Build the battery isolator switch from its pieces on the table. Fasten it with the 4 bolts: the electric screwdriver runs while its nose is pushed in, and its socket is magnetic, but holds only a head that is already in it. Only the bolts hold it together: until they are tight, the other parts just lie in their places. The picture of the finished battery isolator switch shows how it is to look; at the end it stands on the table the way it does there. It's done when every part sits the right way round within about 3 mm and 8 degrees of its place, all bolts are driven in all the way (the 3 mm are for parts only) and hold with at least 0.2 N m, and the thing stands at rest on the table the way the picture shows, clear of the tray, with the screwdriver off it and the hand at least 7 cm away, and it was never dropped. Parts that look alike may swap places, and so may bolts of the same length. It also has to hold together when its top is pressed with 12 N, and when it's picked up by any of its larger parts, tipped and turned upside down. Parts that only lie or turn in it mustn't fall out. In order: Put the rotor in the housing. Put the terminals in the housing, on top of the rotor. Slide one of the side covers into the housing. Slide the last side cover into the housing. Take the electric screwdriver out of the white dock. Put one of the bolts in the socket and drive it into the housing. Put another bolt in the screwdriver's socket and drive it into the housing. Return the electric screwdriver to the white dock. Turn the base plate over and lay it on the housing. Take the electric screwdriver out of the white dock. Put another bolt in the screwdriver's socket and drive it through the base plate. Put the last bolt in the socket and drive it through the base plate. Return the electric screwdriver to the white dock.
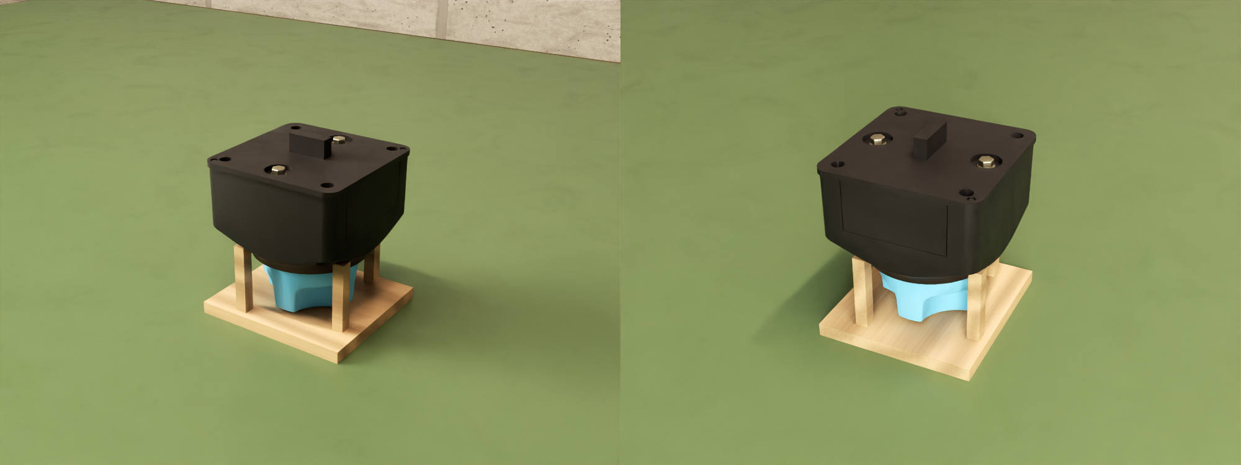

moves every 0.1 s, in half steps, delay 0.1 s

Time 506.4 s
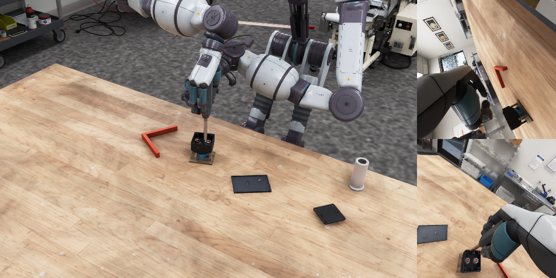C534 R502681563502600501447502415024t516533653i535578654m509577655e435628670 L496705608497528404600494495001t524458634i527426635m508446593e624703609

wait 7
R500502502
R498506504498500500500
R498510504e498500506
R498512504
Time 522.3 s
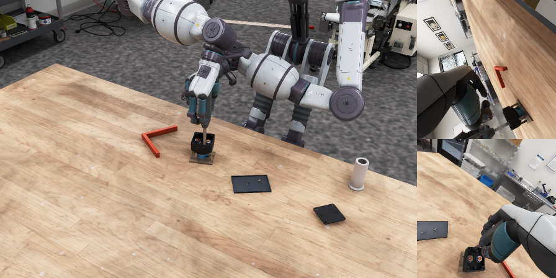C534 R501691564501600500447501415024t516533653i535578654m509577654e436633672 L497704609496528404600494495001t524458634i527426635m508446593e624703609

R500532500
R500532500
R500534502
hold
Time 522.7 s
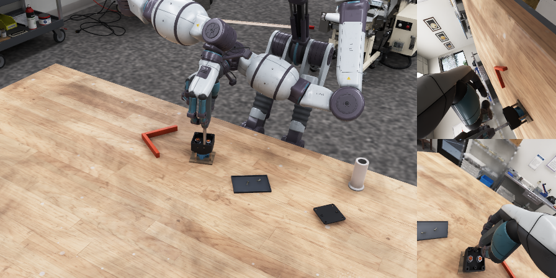C534 R501691564501600500447501415024t516533653i535578654m509577654e436633672 L497704609496528404600494495001t524458634i527426635m508446593e624703609

R500534502
R498534500
hold
hold
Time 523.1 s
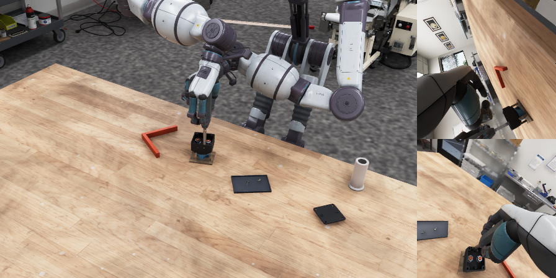C534 R501691564501600500447501415024t516533653i535577654m509577654e436633672 L497704609496528404600494495001t524458634i527426635m508446593e624703609

hold
hold
hold
hold
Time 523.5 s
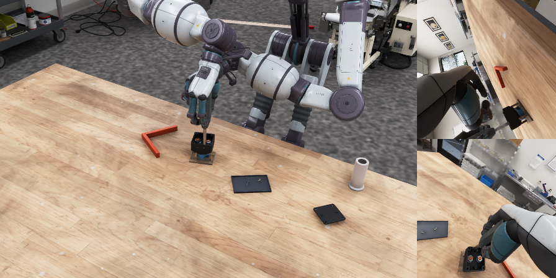C534 R501691564501600500447501415024t516533653i535577654m509577654e436633672 L497704609496528404600494495001t524458634i527426635m508446593e624703609

hold
hold
hold
hold
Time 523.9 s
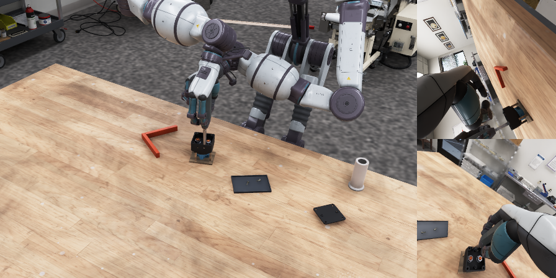C534 R501691564501600500447501415024t516533653i535577654m509577654e436633672 L497704609496528404600494495001t524458634i527426635m508446593e624703609

hold
hold
hold
Rt513532490
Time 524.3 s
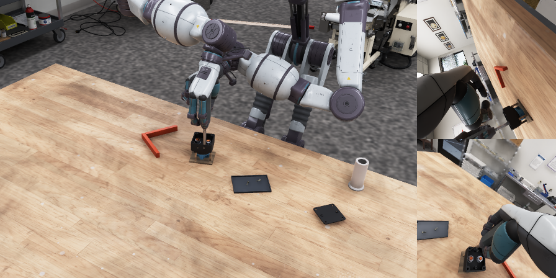C534 R501691563501600500448501415024t512533652i535576653m510578654e436633672 L497704609496528404600494495001t524458634i527426635m508446593e624703609

hold
L498502496
Rm498485494
hold
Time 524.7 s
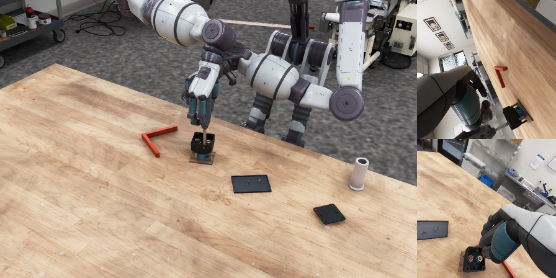C534 R501691564501600500448501415024t515533652i535577653m510577654e436633672 L497704609496528404600494495001t524458634i527426635m508446593e624703609

R500526502
R500522502
R498514502
R500504502
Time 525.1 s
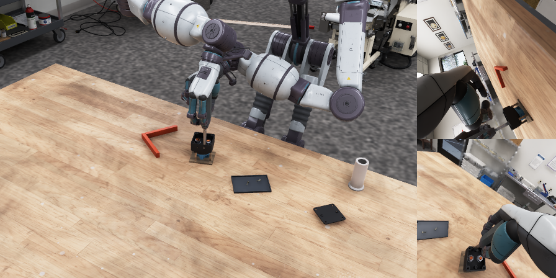C534 R502691564502600500447501415024t515533652i535577654m508577654e436633672 L497704608496528404600494495001t524458634i527426635m508446593e624703609

R504500506496500504500
R510498514488500508500e498500506
R514504522482502512500
R517506526478500516500
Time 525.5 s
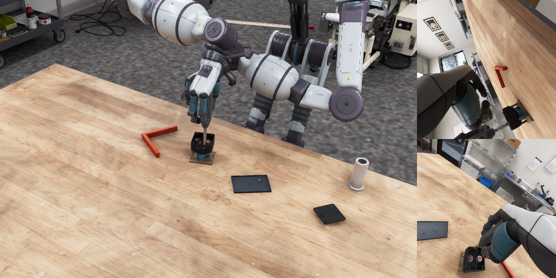C534 R502690565499600497448497415024t516533652i535578654m508577654e435633672 L496704608496528404600494495001t524458634i527426635m508446593e624703609

R519508528476500517500
R519510526476500517500e502520508
R519512526478500516500
R519514526478500516500t506533490
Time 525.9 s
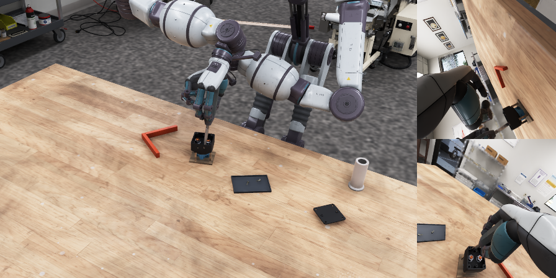C534 R505691569488597481449477417024t517533653i535578654m508577654e435636675 L496704608496528404600494495001t524458634i527426635m508446593e624703609

R517512524480500514500
R512508520484500512500
R508500514490500508500e504504498
R506490510
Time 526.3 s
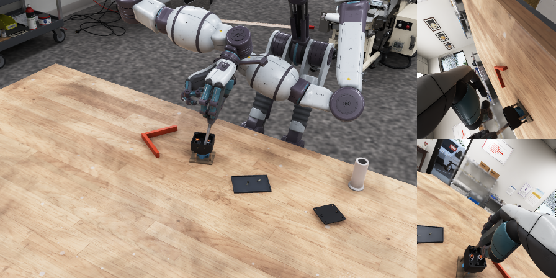C534 R508692573478592468452461421024t517533653i535578654m508577654e436641676 L497704608496528404600494495001t524458634i527426635m508446593e624703609

R508476510t505532489
R510470514
R508470512
R506480508
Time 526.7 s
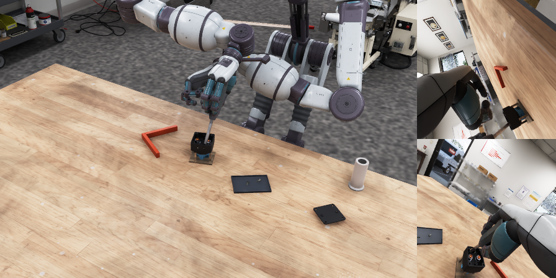C534 R509688575477591466453459422024t517533653i535578654m508577654e436640675 L496704608497528404600494495001t524458634i527426635m508446593e624703609

R504490504
Re500494496
Rt505532489
hold
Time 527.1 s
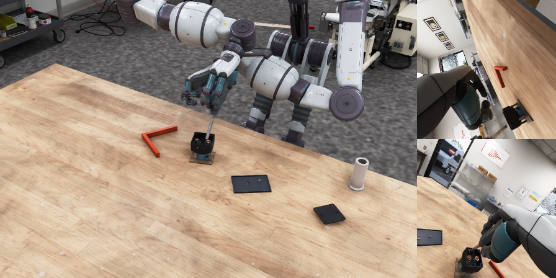C534 R510686576477591466452459422024t517533653i535578654m508577654e436639675 L496704608497528404600494495001t524458634i527426635m508446593e624703609

hold
hold
Rt504532489
hold
hold
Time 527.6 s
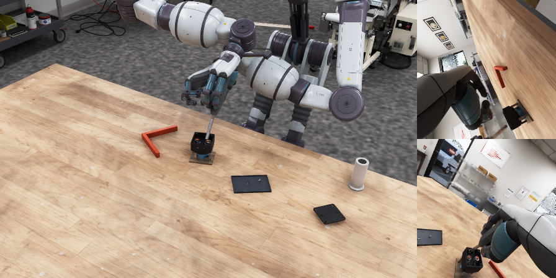C534 R510686576477591466453459422024t517533653i535578654m508577654e436639675 L496704608497528404600494495001t524458634i527426635m508446593e624703609

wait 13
Rt504532489
hold
hold
hold
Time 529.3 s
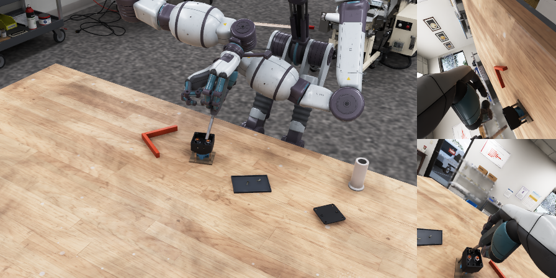C534 R510686576477591466452459422024t516533653i535578654m508577654e436639675 L496704608497528404600494495001t524458634i527426635m508446593e624703609

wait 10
Rt503532489
hold
hold
Rt504531490m500484493
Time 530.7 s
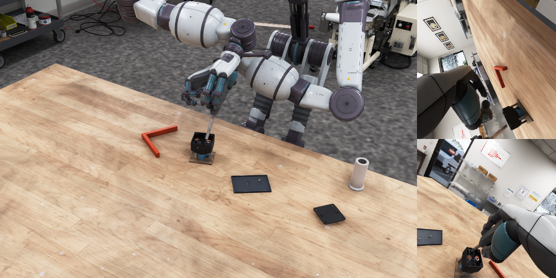C534 R510686576477591466452459422024t515533653i535578654m508577654e436639675 L496704608497528404600494495001t524458634i527426635m508446593e624703609

Rt505531490
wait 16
Rt505531490
hold
hold
hold
hold
Rt506532490
hold
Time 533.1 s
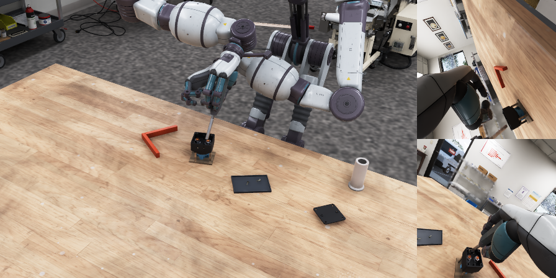C534 R510686576477591466452459422024t515533653i535578654m509577654e436639675 L496704608497528404600494495001t524458634i527426635m508446593e624703609

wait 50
Rm499483492
hold
hold
hold
hold
hold
hold
hold
hold
hold
hold
hold
hold
hold
hold
hold
hold
hold
hold
hold
hold
hold
hold
hold
hold
hold
hold
hold
hold
hold
hold
hold
hold
hold
hold
Ri497486496
hold
Rt505531490
Ri497486495
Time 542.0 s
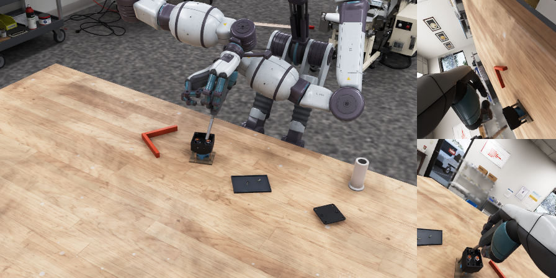C534 R510686576477591466452459422024t516533653i535578654m509577654e436639675 L496704608497528404600494495001t524458634i527426635m508446593e624703609

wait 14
R500494500
R500488500
R504478500
R514470496502496500500
R532466489504488500500e506476478
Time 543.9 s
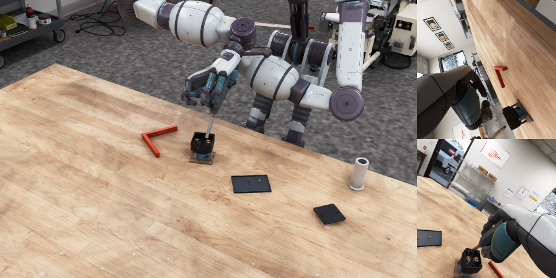C534 R510685576477591466452459422024t516533653i535578654m509577654e436638674 L496704608497528404600494495001t524458634i527426635m508446593e624703609

R552466481506482500500
R569472475510476500500e521474454
R583480468512472500500
R589484462512468500500e531476443
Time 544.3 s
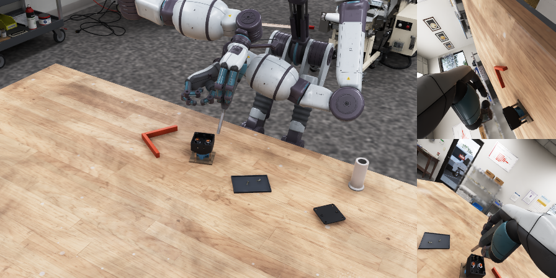C534 R520678573481593468462463415024t516533653i535578654m509577654e438634668 L496705608497528404600494495001t524458634i527426635m508446593e624703609

R595488462512466498500
R597486460512466498500e539474443
R601486460512464500500
R601484458512464500500e547472441
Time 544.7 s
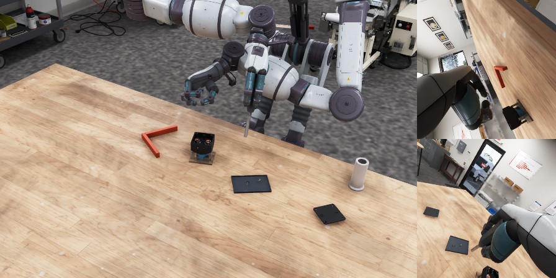C534 R540676565487595473483471406024t516533653i535578654m509577654e446630656 L496705608497528404600494495001t524458634i527426635m508446593e624703609

R603488460514464498500
R603484460512464498500e553474441
R603484462512464498500
R603484464512464498500e561472445
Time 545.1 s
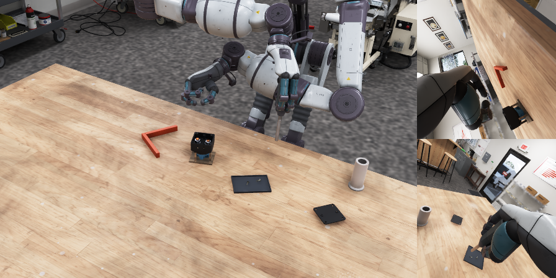C534 R561674557493598479507480402024t516533653i535578654m509577654e457624643 L496705608497528404600494495001t524458634i527426635m508446593e624703609

R603486464512466498500
R603486462512466498500e571474446
R605486462514464498500
R605482458512464500500
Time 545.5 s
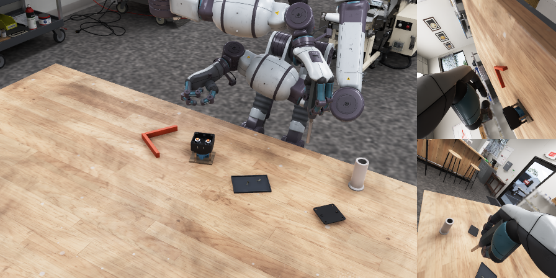C534 R583672550497599488531489406024t516533653i535578654m509577654e471619631 L496705608497528404600494495001t524458634i527426635m508446593e624703609

R603482456512464498500e587482452
R599488458512466498500
R591488462510470498500
R581496468508474498500e581500470
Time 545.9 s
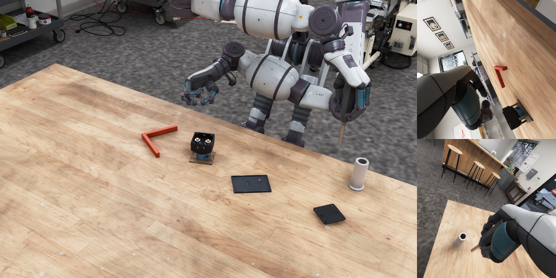C534 R604669541499600497554498416024t516533653i535578654m509577654e489615621 L497704608497528404600494495001t524458634i527426635m508446593e624703609

R565506475506478498500
R546518481504484498500
R524526489502492498500
R508524494
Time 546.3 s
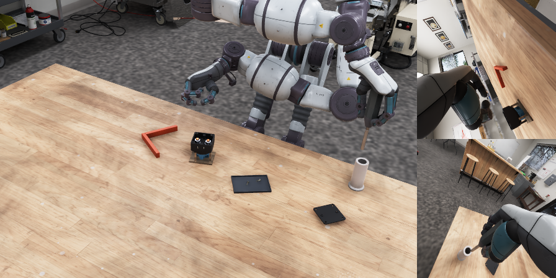C534 R618671536500600503567502426024t516533653i535578654m509577654e504616616 L497705608497528404600494495001t524458634i527426635m508446593e624703609

R500518498500500500500
R498510500
hold
hold
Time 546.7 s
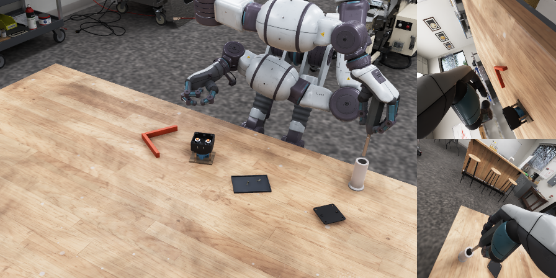C534 R619675535500600503568503426024t516533653i535578654m509577654e506619616 L496704608497528404600494495001t524458634i527426635m508446593e624703609

hold
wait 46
R500500502
R500502504498498500500
R500512506
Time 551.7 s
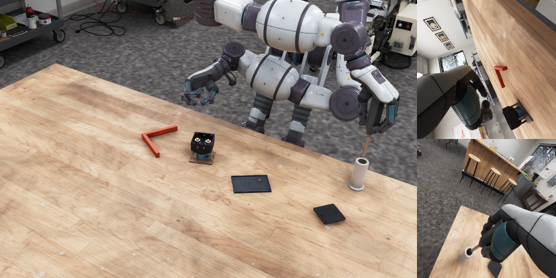C534 R619675536500600503568502426024t516533653i535578654m509577654e506619616 L496704608496528404600494495001t524458634i527426635m508446593e624703609

R500524506496500498500e492510504
R500538508
R498548506
R500558504
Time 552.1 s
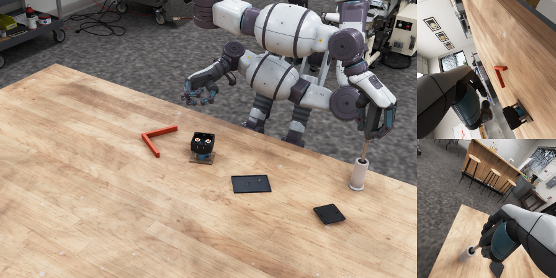C534 R619680536500600501568500427024t516533653i535578654m509577654e504622617 L496704608496528404600494495001t524458634i527426635m508446593e624703609

R500564500
R500562498e508558510
R500556498
R498544500
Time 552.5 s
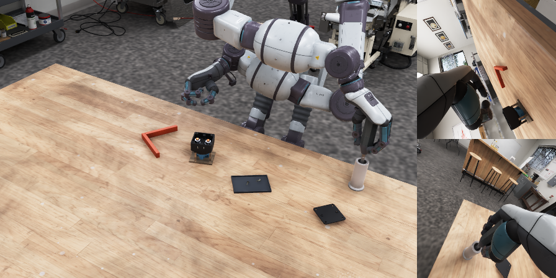C534 R619693537500600501568500427024t516533653i535578654m509577654e505631618 L497704608497528404600494495001t524458634i527426635m508446593e624703609

R498528502498498500500
R500520502
R502514500
R502508500
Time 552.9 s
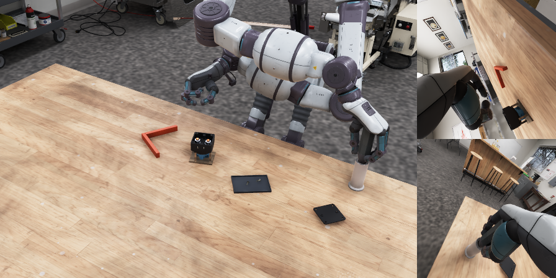C534 R619701537500600500569500427024t516533653i535578654m509577654e506637620 L496704608497528404600494495001t524458634i527426635m508446593e624703609

R500506500
hold
R498500500
hold
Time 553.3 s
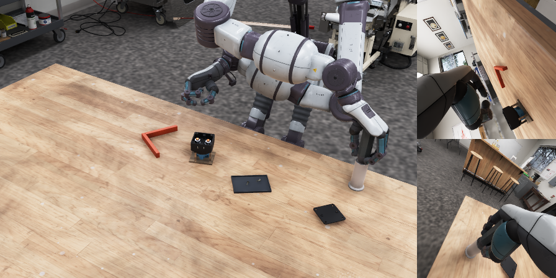C534 R619703537501600500569500427024t516533653i535578654m509577654e507638620 L497704608497528404600494495001t524458634i527426635m508446593e624703609

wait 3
R500500502t504522494i498490497m499488494
Rt501506499i499497499m500496499
Rt500499500i500501500m500501500
hold
Rt500499500m500501500
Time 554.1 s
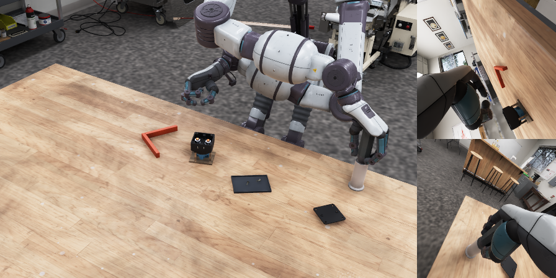C534 R619703537501600500569500427028t516532653i535580655m508579655e507638620 L496704608496528404600494495001t524458634i527426635m508446593e624703609

Ri500500499
Rt500497500i500503500m500503500
Rt502494500i499507500m501509499
Rt504492500i499512500m501514499
Rt504491500i499512500m501513499
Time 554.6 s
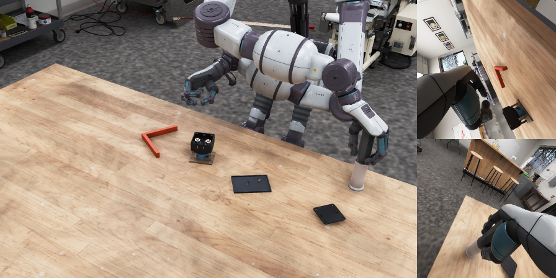C534 R619703537500600500569500427034t516529653i535583654m508583655e507638620 L496704608497528404600494495001t524458634i527426635m508446593e624703609

Rt503491500i499511500m500511500
Rt502490500i500509500m500509500
Rt502494500
hold
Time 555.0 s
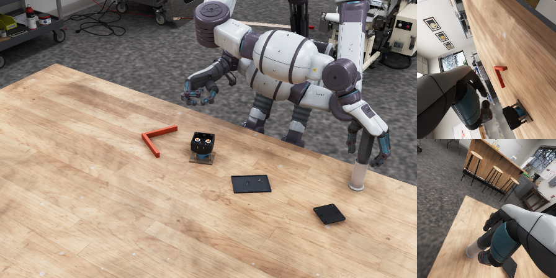C534 R619703537500600500569500427060t520518653i534598654m509598654e507638620 L496704608497528404600494495001t524458634i527426635m508446593e624703609

hold
hold
R500498498
R498492498
R500482500
